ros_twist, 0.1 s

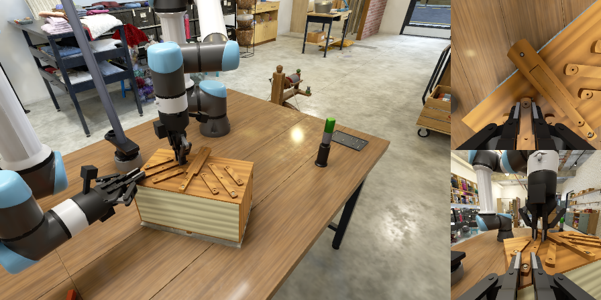R 321 -114 188, -14 99 -2, 99 14 0, 14. L 343 21 197, 0 0 -100, 98 -22 0, 15. Camera 854 -306 619, -58 58 -57, 72 70 -3

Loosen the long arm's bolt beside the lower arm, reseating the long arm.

right_twist: {linear: {x: 0.000, y: 0.000, z: 0.000}, angular: {x: 0.00, y: 0.00, z: 0.00}}
right_gripper: {position: 0.000}
left_twist: {linear: {x: 0.000, y: 0.000, z: 0.000}, angular: {x: 0.00, y: 0.00, z: 0.00}}
left_gripper: {position: 0.000}
